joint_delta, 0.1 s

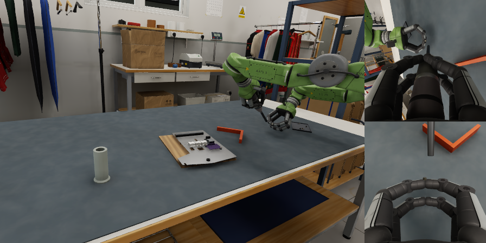R joints -7 3 57 25 75 -99 31, 548 34 43, -1 70 -72, 100 2 0, 0, tips 18 -5 130, 18 6 130, -18 6 130, -18 -6 130. L joints 20 0 85 10 94 -128 -54, 555 174 178, 9 -74 -67, -1 67 -74, 0, tips 22 4 141, 18 -9 143, -18 -9 143, -18 17 145. Torso joints 683. Base. Camera -129 990 404, 81 -50 -31, -51 -86 6

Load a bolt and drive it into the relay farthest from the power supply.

R484502501502495514508500t500502499i500497498m500495497r500505498 L500500501500501499501500t496493495i500522487m500521488r500472486 B500500500
